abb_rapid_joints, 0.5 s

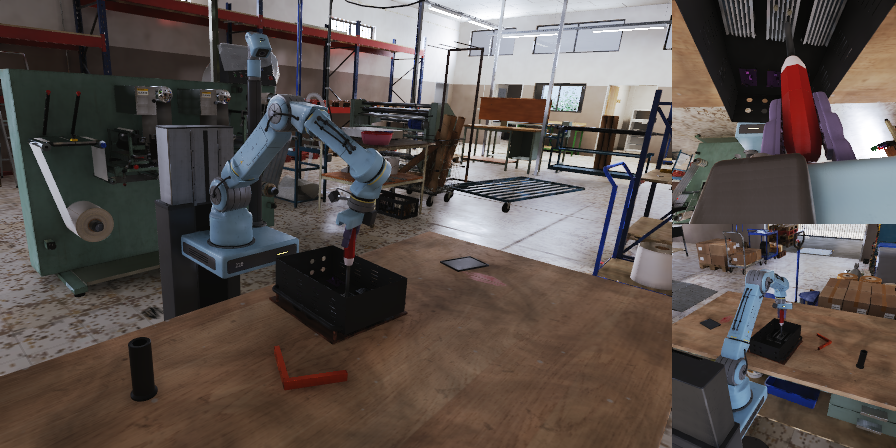R joints -2 41 0 76 -28 89 -38, 622 14 211, -20 -5 -98, 25 -97 0, 27. Torso joints 481. Base. Camera 1338 -778 559, -67 69 -28, 70 71 4
MoveAbsJ [-2.3,41.0,-0.1,76.3,-28.4,88.6,-37.5], vmax, fine, tool0;
g_MoveTo 26.7;
Set_torso [481.5];
Set_base [0.0,0.0,0.0];

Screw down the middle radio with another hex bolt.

MoveAbsJ [-2.4,41.6,-0.1,76.6,-28.0,87.5,-36.9], vmax, fine, tool0;
g_MoveTo 0.3;
Set_base [0.0,-0.1,0.0];
